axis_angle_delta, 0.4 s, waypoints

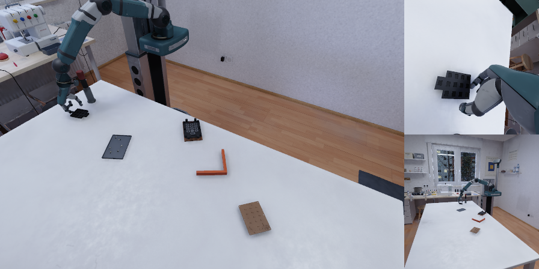R -104 -601 26, 11 37 -92, -26 -89 -38, 27, tips 15 18 124, 15 76 125, 6 44 74. Base. Camera 959 -1069 780, -34 61 -71, 86 50 2

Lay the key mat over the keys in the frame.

position: 7.2 3.8 0.6; rotation: 0.41 -0.08 0.91 5.9; gripper: 2.7; thumb: 0.0 0.0 0.0; index: 0.0 0.0 0.0; middle: 0.0 0.0 0.0
base: 0.0 0.0 0.0
